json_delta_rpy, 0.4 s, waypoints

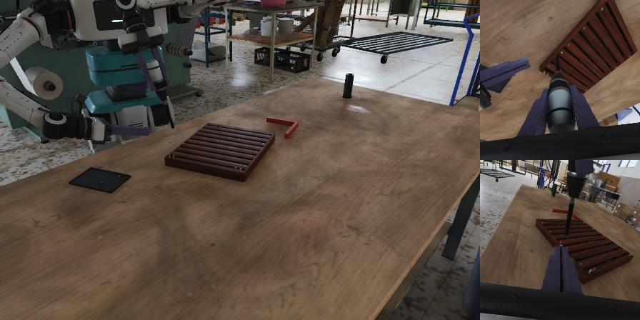R 450 -62 93, -1 96 -27, 99 5 13, 2. L 444 5 236, 47 16 -87, -1 98 17, 37. Base. Camera 1524 -322 559, -77 44 -47, 49 87 0

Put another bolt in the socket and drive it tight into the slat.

{"right": {"position": {"x": -9.4, "y": 41.5, "z": 6.8}, "rotation": {"roll": 9.3, "pitch": 7.7, "yaw": -1.1}, "grip": 0.00}, "left": {"position": {"x": 1.0, "y": 3.0, "z": 33.9}, "rotation": {"roll": -7.6, "pitch": 6.5, "yaw": -0.5}, "grip": 0.00}}
